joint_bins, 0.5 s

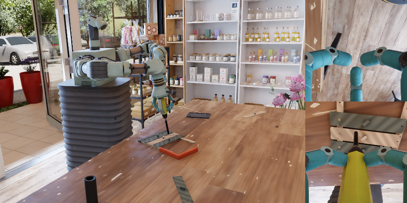R joints 98 53 -99 99 -115 92 -15, 532 -290 156, 13 9 -99, -82 -54 -16, 25, tips 0 -21 132, 17 9 132, -17 11 132. L joints 110 64 -107 130 -115 102 -119, 369 295 173, 0 0 -100, -88 -47 0, 15, tips 0 15 132, 13 -8 133, -14 -8 133. Torso joints 313. Base. Camera 879 -1699 592, -27 93 -25, 96 27 -3

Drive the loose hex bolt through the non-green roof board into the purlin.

138 138 120 138 126 162 162 18 128 128 128 129 128 128 128 128 128 128 128 128 128 128 128 128 27 128 128 128 128 128 128 128 128 128 128 128 128 128
